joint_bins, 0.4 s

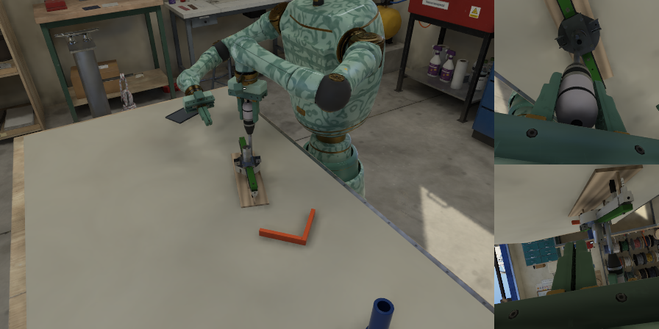R joints 65 41 -67 92 -76 57 97, 521 -52 120, 0 90 -44, -100 0 0, 2. L joints 99 40 -78 113 -130 124 65, 455 157 215, -1 -1 -100, 57 -82 0, 36. Torso joints 256. Base. Camera 908 1126 779, -34 -75 -57, -90 44 -5

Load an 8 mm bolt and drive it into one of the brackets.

128 129 128 129 128 128 128 0 136 127 132 127 131 136 134 2 128 128 128 128
